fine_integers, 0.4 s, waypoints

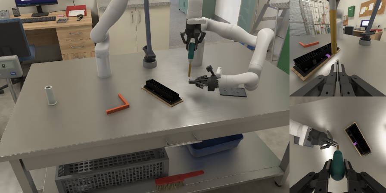R 415 135 290, 0 0 -100, -17 -99 0, 31. L 421 159 75, -56 -81 -18, -82 57 0, 2. Camera 1579 -364 778, -82 17 -54, 21 98 -2
41472,13513,29036,-31259,2684,52,3057,42147,15940,7490,8419,-16017,6991,220

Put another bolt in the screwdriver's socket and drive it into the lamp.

41205,13844,28373,-31244,2754,77,0,43104,16285,7546,8366,-16022,6940,88
